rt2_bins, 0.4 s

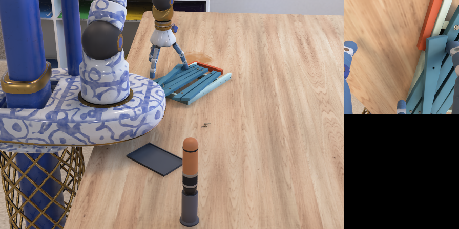R 189 450 48, 0 0 -100, 60 -80 0, 142, tips 0 -82 147, 71 41 147, -71 41 147. Base. Camera 354 -1466 903, -6 87 -48, 100 7 0

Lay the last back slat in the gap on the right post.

0 126 129 128 128 128 128 0 128 128 128 128 128 128 128 128 128 128 128 128
